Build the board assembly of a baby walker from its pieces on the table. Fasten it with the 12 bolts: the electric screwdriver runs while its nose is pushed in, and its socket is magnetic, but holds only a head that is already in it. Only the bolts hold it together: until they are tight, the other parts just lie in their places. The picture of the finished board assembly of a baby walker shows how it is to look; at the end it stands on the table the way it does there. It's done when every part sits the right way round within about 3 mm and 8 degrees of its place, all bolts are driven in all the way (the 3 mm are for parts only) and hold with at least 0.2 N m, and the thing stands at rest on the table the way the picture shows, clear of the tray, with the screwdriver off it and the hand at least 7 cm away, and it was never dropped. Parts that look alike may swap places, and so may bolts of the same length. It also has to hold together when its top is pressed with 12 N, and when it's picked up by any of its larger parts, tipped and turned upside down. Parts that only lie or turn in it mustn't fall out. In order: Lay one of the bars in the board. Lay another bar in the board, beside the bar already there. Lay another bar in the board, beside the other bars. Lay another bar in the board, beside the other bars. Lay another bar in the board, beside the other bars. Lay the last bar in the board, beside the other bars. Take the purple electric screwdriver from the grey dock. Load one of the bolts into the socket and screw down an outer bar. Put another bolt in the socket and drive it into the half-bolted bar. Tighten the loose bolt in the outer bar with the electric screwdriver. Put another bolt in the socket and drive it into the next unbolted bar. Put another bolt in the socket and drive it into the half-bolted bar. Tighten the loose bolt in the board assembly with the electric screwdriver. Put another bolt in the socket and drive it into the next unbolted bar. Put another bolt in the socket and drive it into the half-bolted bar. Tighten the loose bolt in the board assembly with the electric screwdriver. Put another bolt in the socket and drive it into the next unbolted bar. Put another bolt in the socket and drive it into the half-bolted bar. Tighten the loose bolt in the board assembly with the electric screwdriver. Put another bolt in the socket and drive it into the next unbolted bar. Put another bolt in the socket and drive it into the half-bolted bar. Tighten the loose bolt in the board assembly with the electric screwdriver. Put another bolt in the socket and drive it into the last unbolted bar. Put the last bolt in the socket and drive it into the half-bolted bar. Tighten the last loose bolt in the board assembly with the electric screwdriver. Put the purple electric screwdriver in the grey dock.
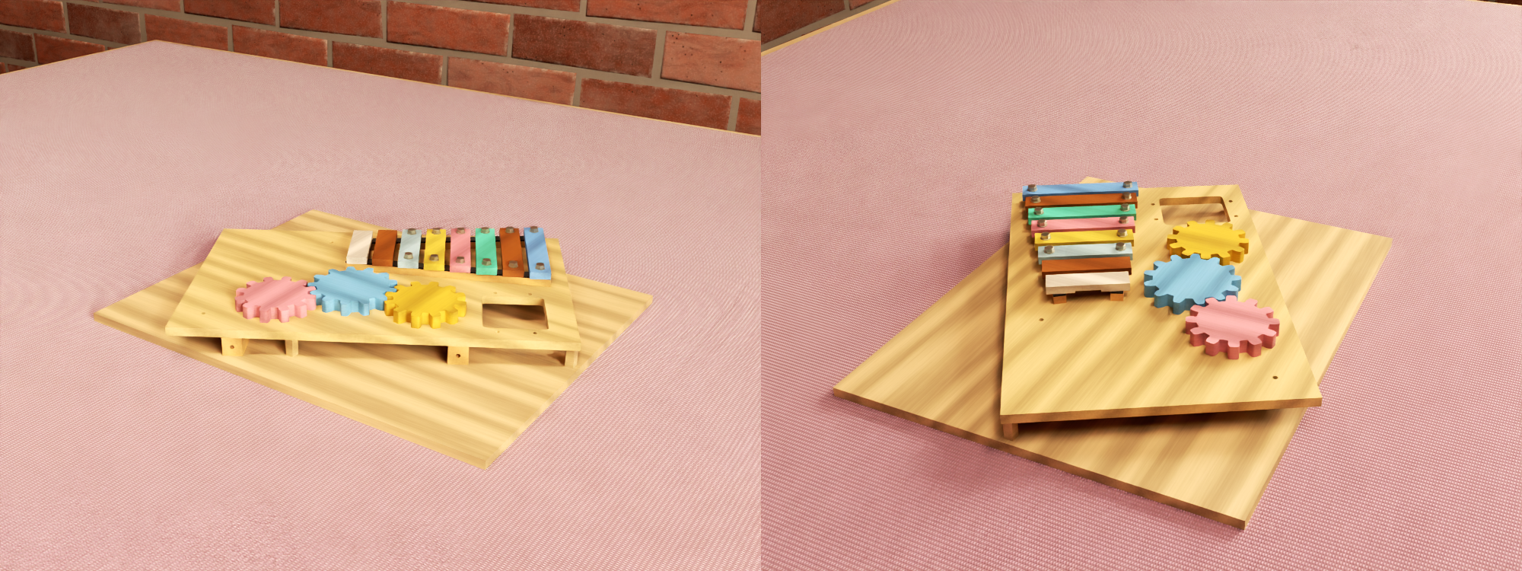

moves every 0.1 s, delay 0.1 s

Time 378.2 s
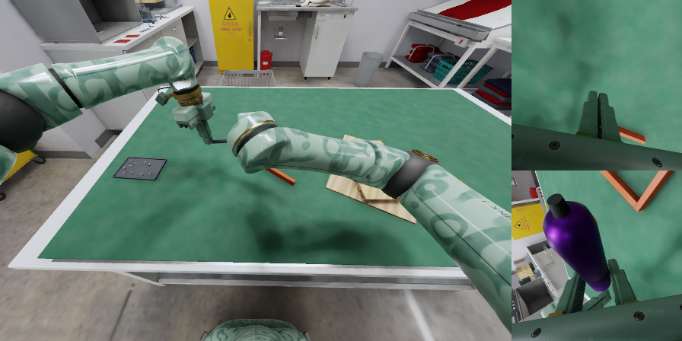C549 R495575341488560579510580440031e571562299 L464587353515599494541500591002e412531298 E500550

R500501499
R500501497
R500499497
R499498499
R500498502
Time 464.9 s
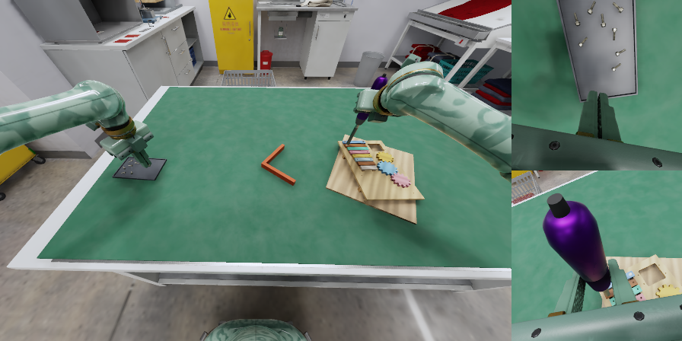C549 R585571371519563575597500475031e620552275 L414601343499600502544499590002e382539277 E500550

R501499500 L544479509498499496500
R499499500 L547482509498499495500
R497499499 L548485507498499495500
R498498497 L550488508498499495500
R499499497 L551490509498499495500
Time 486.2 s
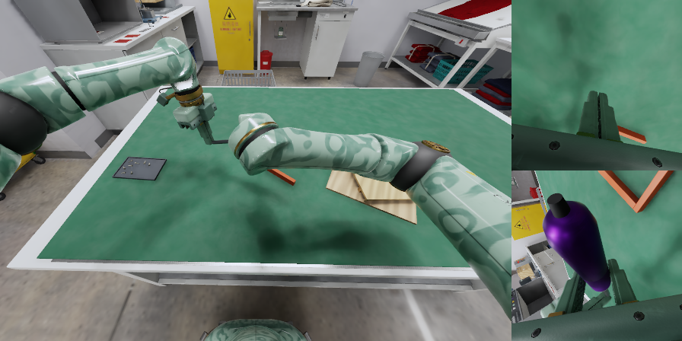C549 R496575341488560579510580441031e573557300 L465588352515599493541500591001e413533298 E500550

R502501501
R501502498
R499501497
R497499497
R498498499
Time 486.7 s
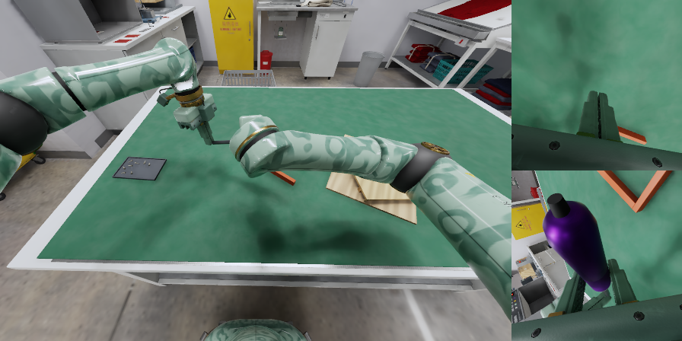C549 R495576341488560579509580441031e572558300 L465588352515599493541500591001e413533298 E500550

R499498501
R501499502
R501501501
R501502500
R499501498
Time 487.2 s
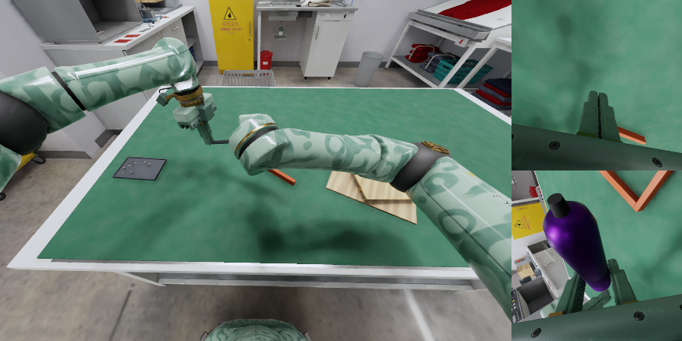C549 R495576341487560579509580441031e573558300 L465588352515599494541500591001e413533298 E500550

hold
R498499499
R499498500
R500499501
hold
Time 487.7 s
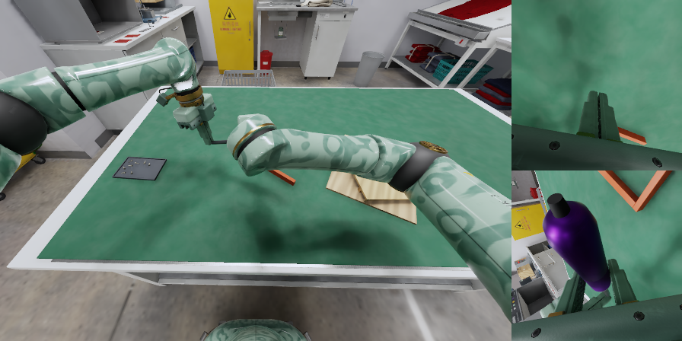C549 R495576341488560579509580441031e572558300 L465588352515599494541500591001e413533298 E500550

hold
hold
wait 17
R501499499
R503499498
R503498498
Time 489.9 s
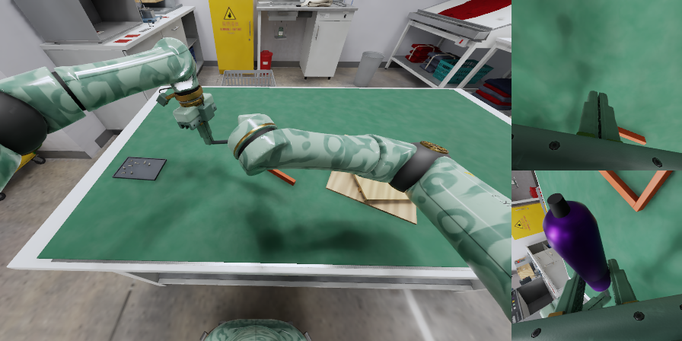C549 R495576341488560579509580441031e573558300 L465588352515599494541500591001e413533298 E500550

hold
hold
R501499499
hold
hold
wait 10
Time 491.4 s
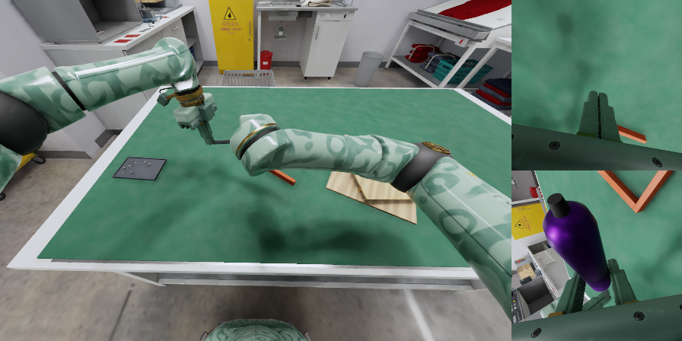C549 R496576341488560579509580441031e573558300 L465588352515599493541500591001e413533298 E500550

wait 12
R500499499
R499499499
R500500500
R502501501
R502502500
R500502498
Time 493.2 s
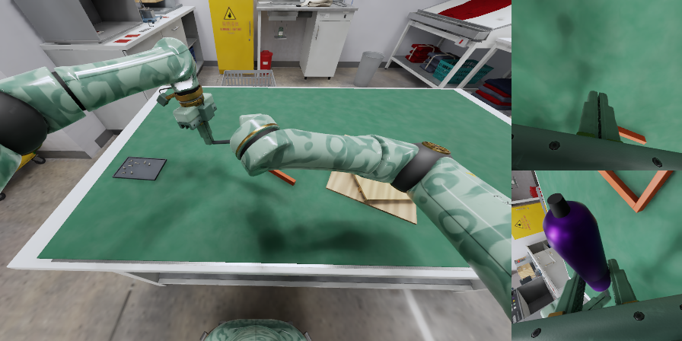C549 R496576341487560579509580441031e574558300 L465588352515599494541500591001e413533298 E500550

R499500497
R498498498
R500498500
R501499501
R502500501500500499500
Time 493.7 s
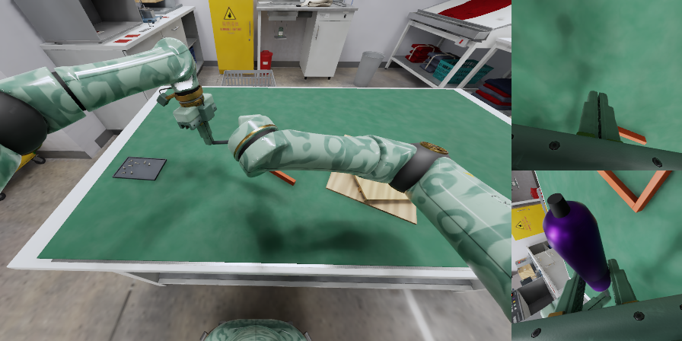C549 R495576341488560579509580441031e573558300 L465588352515599494541500591001e413533298 E500550

R502501500
R500501498
R500500497
R499499498
R500499500
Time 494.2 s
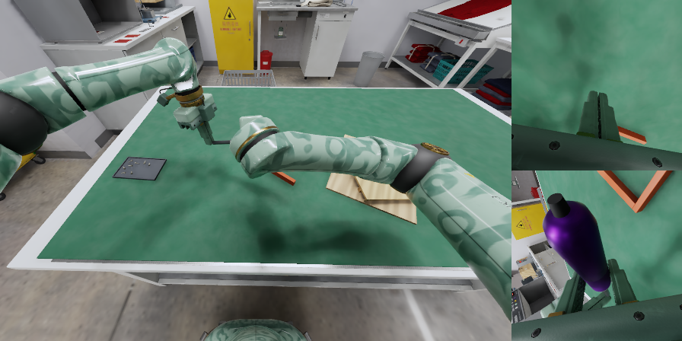C549 R496576341488559580508581441031e573558300 L465588352515599493541500591001e413533298 E500550

hold
hold
hold
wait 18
R499500500
R497500501
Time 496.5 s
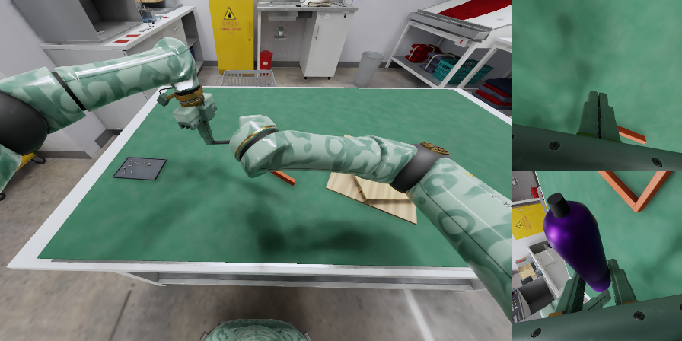C549 R495576341488559579509580441031e573558300 L465588352515599494541500591001e413533298 E500550

R496500501
R496500502
R497500502
hold
R498500501
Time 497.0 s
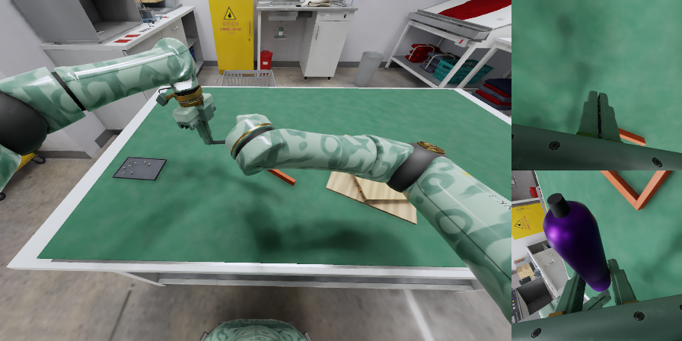C549 R494576342488560579510580441031e571558300 L464588353514599494541500591001e412533298 E500550

hold
R499499501
R500499500
R501498500
R501497499 L503500497
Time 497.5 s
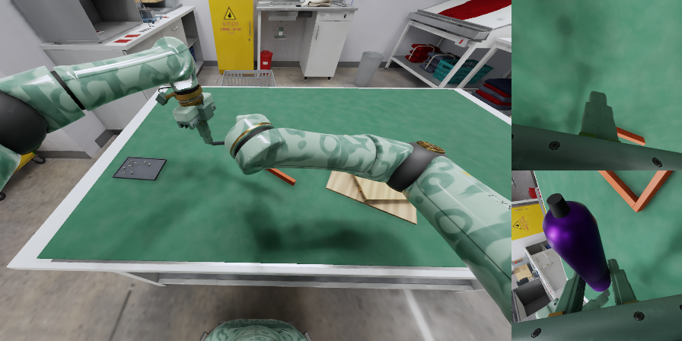C549 R495577342489561579511579440031e571558300 L464587353514599494541500591000e413532298 E500550

R500499499500500500500 L500499499500500500500
hold
hold
hold
hold
hold
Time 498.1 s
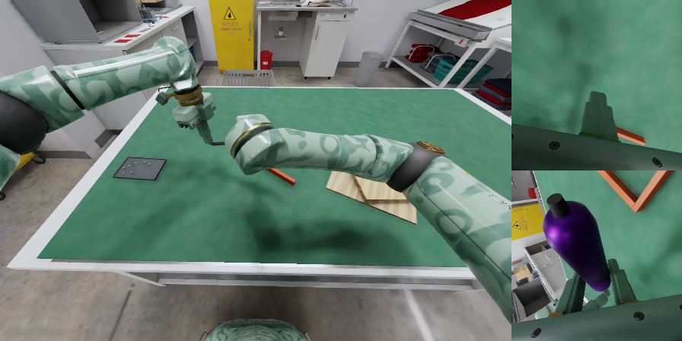C549 R495577342489561578511579440031e571558300 L464587353514599494541500591000e413532298 E500550

hold
hold
hold
hold
R500498499
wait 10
L500499499500500500514
L500499499500500500509
hold
hold
hold
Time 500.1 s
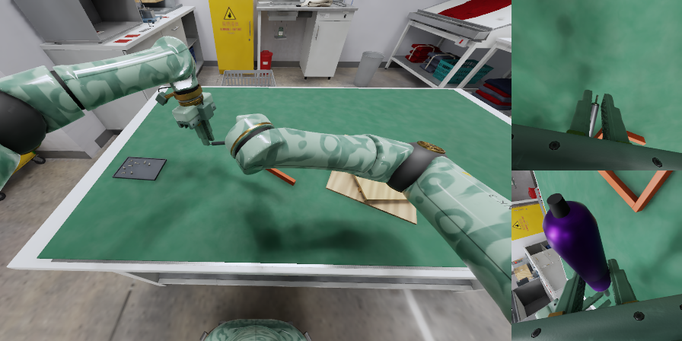C549 R495577342489561578511579440031e571558300 L464587352514599494541500591014e413532298 E500550

hold
L500500499500500500504
hold
L500499500
hold
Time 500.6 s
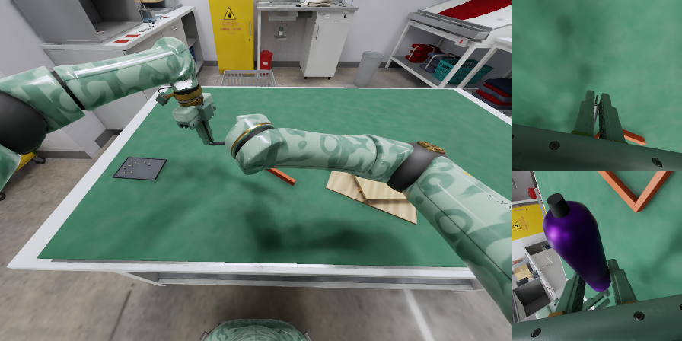C549 R495577342489561578511579440031e571558300 L464588353514599494541500591008e413533298 E500550

R501498498
R506495496
R510493494
R512493494
R510494495
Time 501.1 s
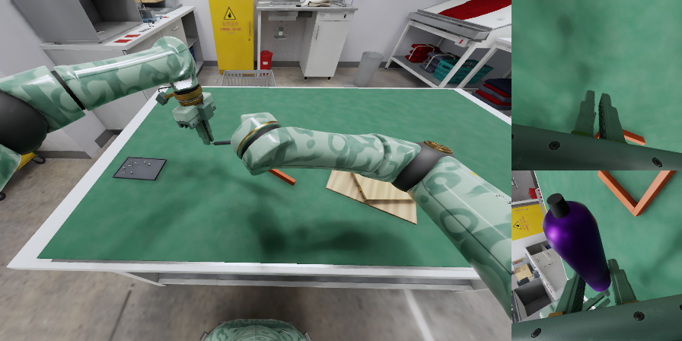C549 R498575340489561578511579440031e574557300 L464587353514599494541500591008e413532298 E500550

R506497497
hold
hold
hold
hold
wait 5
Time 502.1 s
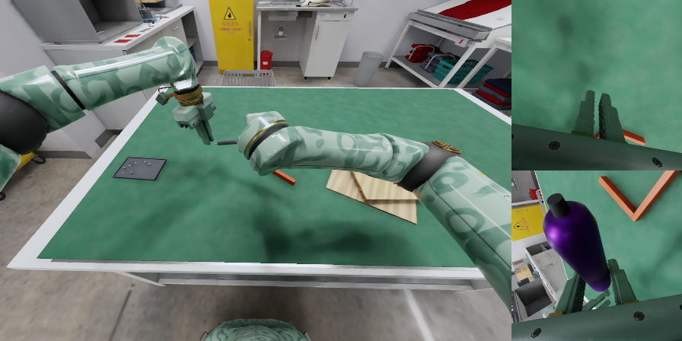C549 R500574339489561578511579440031e576557299 L464587353514599494541500591008e413532298 E500550

hold
hold
hold
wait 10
R506497501500499498500 L494500501501501500500
R518495505498496495500 L484500504501504500500
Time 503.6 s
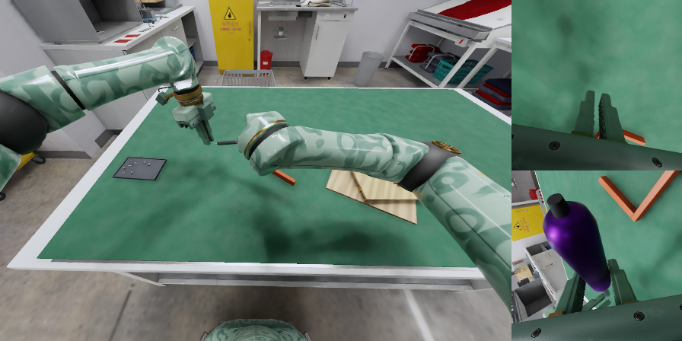C549 R501574340489561578512579440031e577557299 L463588353514599494542499591008e412533298 E500550

R531492509495494491500 L475501504500514501500
R541489511494492488500 L471502502501528502500
R545487512494491487500 L469503499502538502500
R547487512494490486500 L467504496502543502500
R547488514494490485500 L468505496503544502500
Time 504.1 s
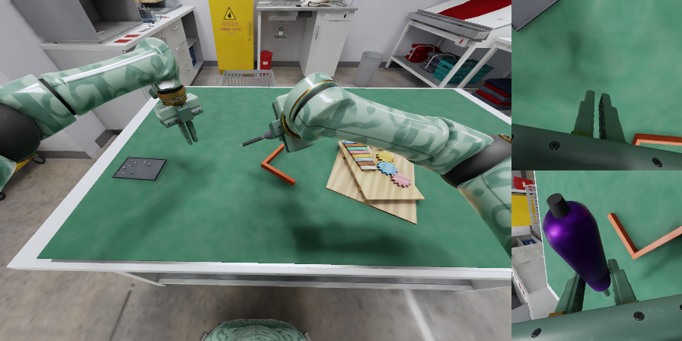C549 R522569346492572569539566436031e595549295 L447589354507599491583499555008e407536296 E500550

R549488515495491485500 L467507498503544501500
R550489515497490484500 L467508499503545501500
R550491515498490484500 L467508498503545501500
R549491514499490484500 L466508498503545500500
R548490514500490483500 L466510498503545500500
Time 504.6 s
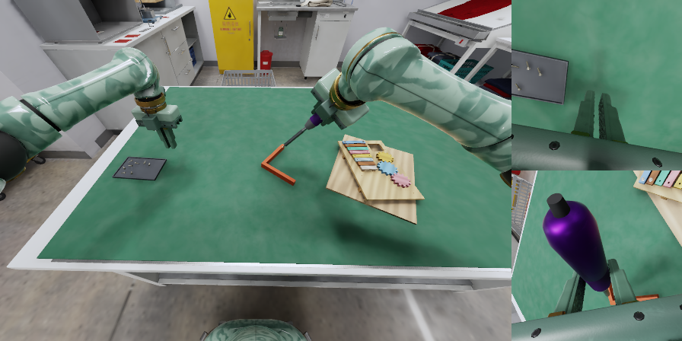C549 R550564355501578563568546442031e609544287 L428594353499600494596499473008e398544291 E500550

R547492515500490483500 L467511498503545499500
R548494517501490484500 L466511497502545499500
R549495517503490484500 L467511498502545498500
R550494515504490484500 L469511499502545498500
R551494515505490484500 L470512498502543498500
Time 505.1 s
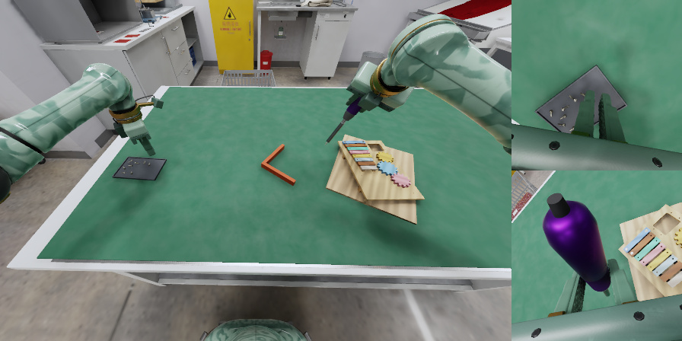C549 R574562363512575566587525457031e616544281 L412600352499600499550500413008e391550285 E500550

R552495517506490484500 L470513497501542498500
R548498516506490485500 L475512497501537498500
R543503514505491486500 L480510498501529498500
R530508509504494491500 L487506498500518499500
R513515503503497496500 L495502499500508500500
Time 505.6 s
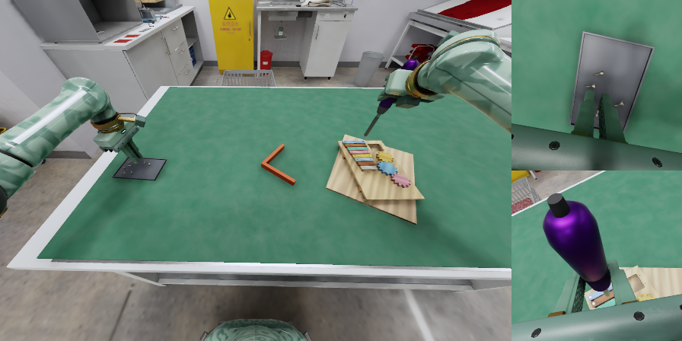C549 R601563372518564575597501475031e624547270 L398606351503600499484500401008e388556280 E500550

R502514499
R499507499 L500499499
R499500499
hold
hold
hold
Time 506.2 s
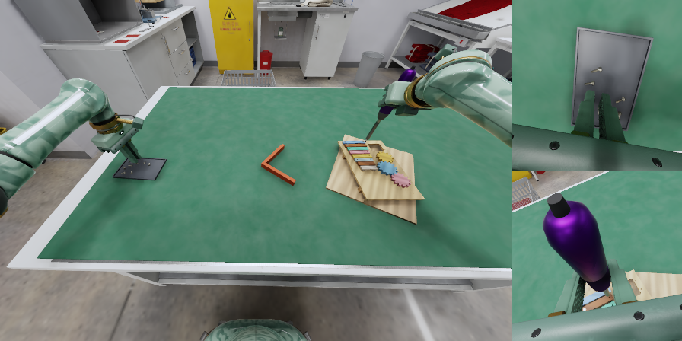C549 R601567373518563576597501476031e625549269 L398606351503600499482500402008e388556280 E500550

hold
hold
hold
hold
hold
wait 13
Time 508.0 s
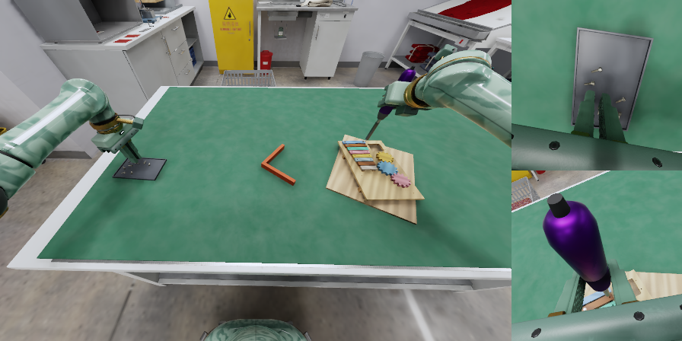C549 R601567373518563576597501476031e625549269 L398606351503600499482500402008e388556280 E500550

hold
hold
hold
hold
hold
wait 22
